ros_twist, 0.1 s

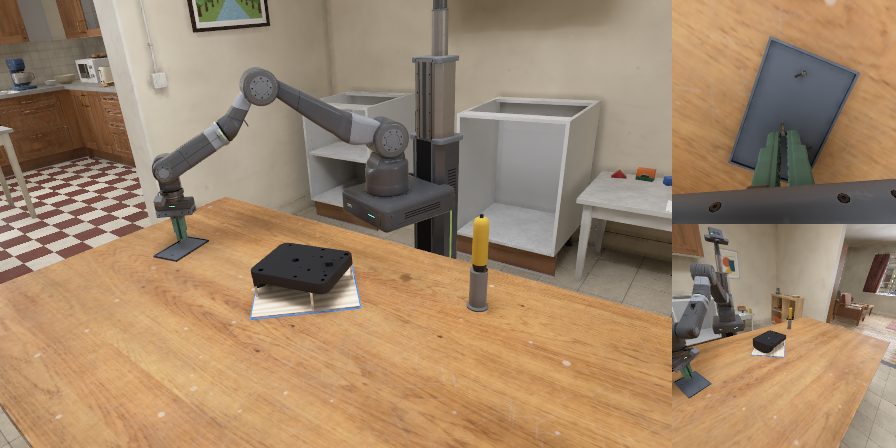R 711 -218 41, 1 6 -100, 85 -53 -2, 6. Base. Camera 958 1207 630, -45 -80 -40, -85 52 -8

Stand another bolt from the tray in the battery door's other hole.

twist: {linear: {x: -0.049, y: 0.151, z: 0.136}, angular: {x: -0.30, y: 0.39, z: 0.31}}
gripper: {position: 0.004}
cmd_vel: {linear: {x: 0.000, y: 0.000}, angular: {z: 0.00}}
